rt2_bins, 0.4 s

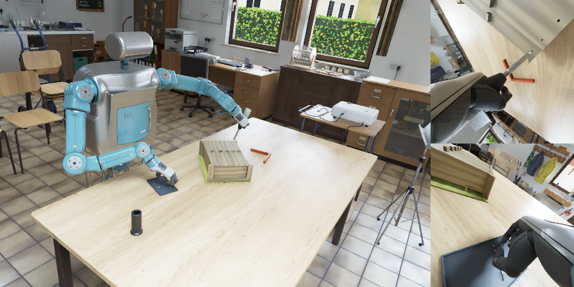R 401 -20 18, -7 23 -97, 95 31 0, 4, tips 18 33 107, 18 61 108, 6 44 74. L 452 572 205, -16 89 -42, -86 9 50, 0, tips 37 -65 101, 20 -34 72, 6 -34 71. Base. Camera 1308 -997 841, -51 76 -40, 80 59 10

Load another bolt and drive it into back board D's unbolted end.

0 128 128 128 128 128 128 245 128 128 128 128 128 128 128 128 128 127 127 125 128 128 128 255 128 128 128 128 128 128 128 128 128 128 128 128
